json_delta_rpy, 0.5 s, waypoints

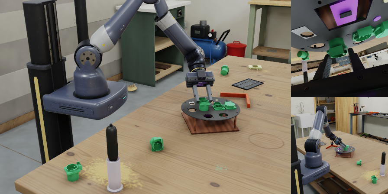R 550 58 106, 39 -70 -60, 87 49 -1, 42. Base. Camera 860 -1237 652, -37 85 -38, 92 39 -2

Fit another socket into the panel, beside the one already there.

{"arm": {"position": {"x": 1.5, "y": -2.4, "z": -10.5}, "rotation": {"roll": 2.8, "pitch": 1.5, "yaw": 0.1}, "grip": 0.29}, "base": {"forward": -0.1, "left": -0.1, "turn_left": 0.0}}
